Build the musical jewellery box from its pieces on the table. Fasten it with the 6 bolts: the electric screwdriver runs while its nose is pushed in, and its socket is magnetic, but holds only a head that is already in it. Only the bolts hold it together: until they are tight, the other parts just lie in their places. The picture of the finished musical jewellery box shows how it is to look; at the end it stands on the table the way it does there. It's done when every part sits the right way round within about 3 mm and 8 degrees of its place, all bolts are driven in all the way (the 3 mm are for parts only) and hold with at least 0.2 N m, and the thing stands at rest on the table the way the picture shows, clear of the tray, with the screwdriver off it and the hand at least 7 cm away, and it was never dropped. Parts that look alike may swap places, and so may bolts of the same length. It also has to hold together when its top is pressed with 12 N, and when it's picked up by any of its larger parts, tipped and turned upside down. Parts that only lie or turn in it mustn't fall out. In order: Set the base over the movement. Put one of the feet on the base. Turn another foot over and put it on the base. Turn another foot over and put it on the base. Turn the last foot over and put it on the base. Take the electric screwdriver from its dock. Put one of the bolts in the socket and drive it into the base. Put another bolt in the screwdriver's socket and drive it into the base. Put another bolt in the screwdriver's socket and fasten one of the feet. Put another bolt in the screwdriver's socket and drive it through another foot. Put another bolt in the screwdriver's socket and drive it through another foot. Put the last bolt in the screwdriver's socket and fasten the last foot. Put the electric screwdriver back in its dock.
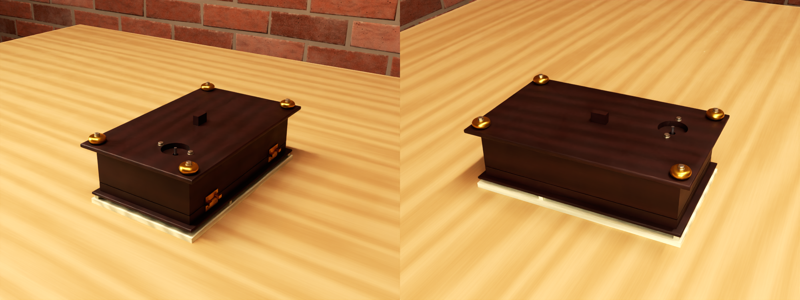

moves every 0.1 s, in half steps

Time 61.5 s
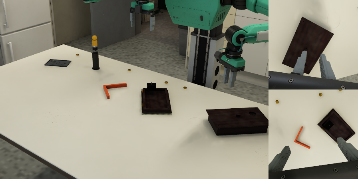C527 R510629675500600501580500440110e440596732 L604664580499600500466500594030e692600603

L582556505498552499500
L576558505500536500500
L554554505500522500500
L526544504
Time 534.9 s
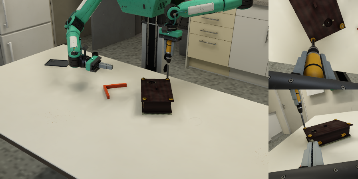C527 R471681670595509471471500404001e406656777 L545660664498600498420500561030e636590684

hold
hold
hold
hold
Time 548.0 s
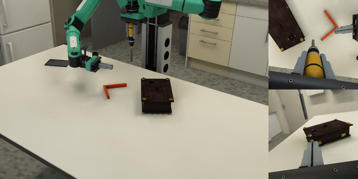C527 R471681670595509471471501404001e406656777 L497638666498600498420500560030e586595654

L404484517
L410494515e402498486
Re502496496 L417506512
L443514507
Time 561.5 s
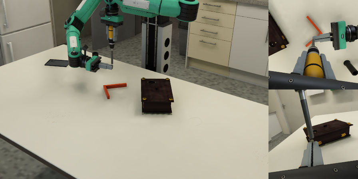C527 R471681670595509471471500404001e406656777 L471643671498600498420500561030e562597651

L500506504
L498504504
L498504504
L498506504
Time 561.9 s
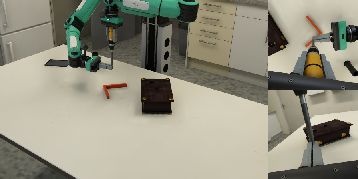C527 R471682670595509471471501404001e406656777 L471645671498600498420500560030e562598651

L498508504
L498510504
L498510504
R501492503498500499500
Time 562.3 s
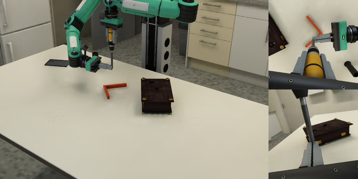C527 R471682670595510471471500404001e405655777 L471646671498600498420500560030e562599651

L501506503
L501508503
hold
hold
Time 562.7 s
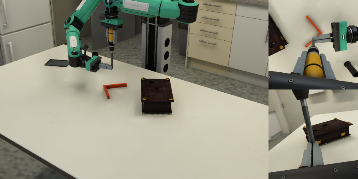C527 R471682670595510471471500404002e405655777 L471647671498600498420499560030e562599651

L500502504
L500498504
L501496503
L501496503
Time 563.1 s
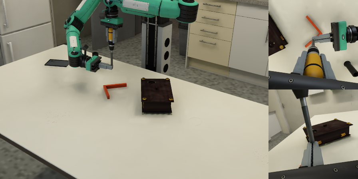C527 R471681670595509471471500404001e405655777 L471646671498600498420499560030e562599651

L502498501
hold
L501500503
hold
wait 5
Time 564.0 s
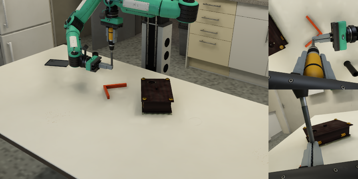C527 R471681670595509471471500404001e405655777 L471646671498600498420499560030e562599651

hold
hold
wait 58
R499496502500500500515
R499496502500500500512
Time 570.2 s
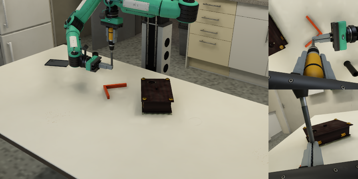C527 R471681670595510471471500404005e405655777 L471646671498600498420499560030e562599651

hold
R500500504
R500500504
hold
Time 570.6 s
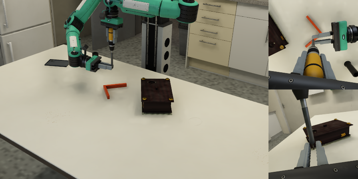C527 R471681670595509471471500404013e405655777 L471646671498600498420499560030e562599651

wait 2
R498498504 L501494503
R485496509 L504486502
R469496518504500502500 L510478496
R450500533516502504500 L529478482
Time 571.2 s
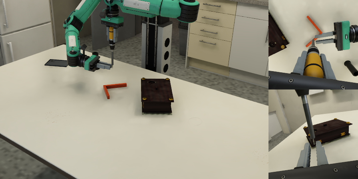C527 R468681672595510471471501404013e403655779 L472644670498600498420499560030e563598651

R436506552525504508500 L549482464
R428510566531506513500 L565488451
R427512572538506513500 L575492442
R427512574543508516500 L578498437
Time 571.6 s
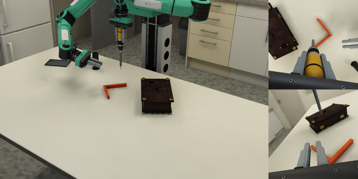C527 R453683685593525471466521408013e389648791 L485642659498600498420499561030e579597652

R429514573547512517504 L577504432
R431514573549516518500 L578506430e570492520
R433516574550520520497 L581508429
R433516574551524523500e446424543 L584504433
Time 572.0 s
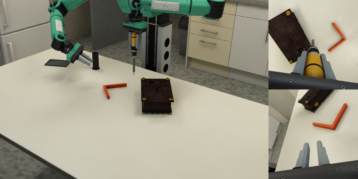C527 R438687701584547474451546426016e376635804 L502644643498600498420499561030e596595657

R434516572553528524500 L584504437
R431512569551530523500 L580504437
R430510564548532524500 L577504439e543490522
R430512564548536526500 L577504434
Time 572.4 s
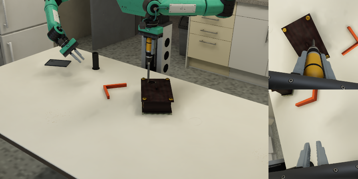C527 R423690716568570479428558461014e367619813 L520645629498600498420499561030e609595663

R434516566545540527500 L578502430
R435520569541542527505 L578506430
R434518570538544528500 L574508435
R431514573534546529497 L565512447
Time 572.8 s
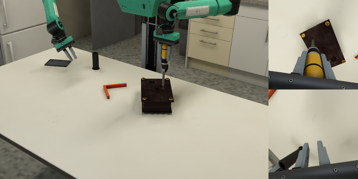C527 R408694730546588486412547504019e363607820 L537648613498600498420499561030e615594667

R427512574531546530500 L552516463
R424514575527544528500 L531522482
R426518576521542528500 L510526497
R429520579517540526500e500482543 L499516502
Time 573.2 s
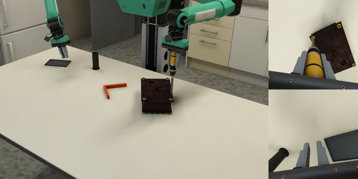C527 R392698746522597493412523542016e362601831 L544653607498600498420500561030e618595668

R430520582516536524500 L498502504
R430518582512532522500
R433520579509530521500
R438524572505520515500
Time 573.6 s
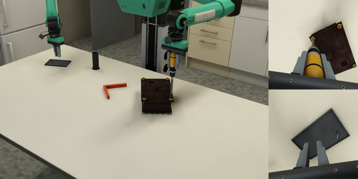C527 R379702761506600498422505562016e363599843 L544654608498600498420500561030e618595668

R445526562503510508500
R460526544
R476522527e500500504
R491512511 Le495496496
